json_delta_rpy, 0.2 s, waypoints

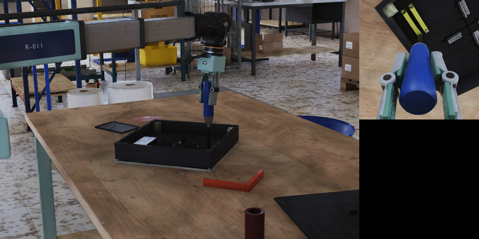R 774 208 193, -14 -3 -99, -25 97 0, 31. Base. Camera 16 -1396 583, 37 90 -25, 92 -39 -2

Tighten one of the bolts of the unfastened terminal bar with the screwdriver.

{"arm": {"position": {"x": 0.0, "y": 0.0, "z": -3.9}, "rotation": {"roll": -0.1, "pitch": 0.0, "yaw": 0.0}, "grip": 0.22}}
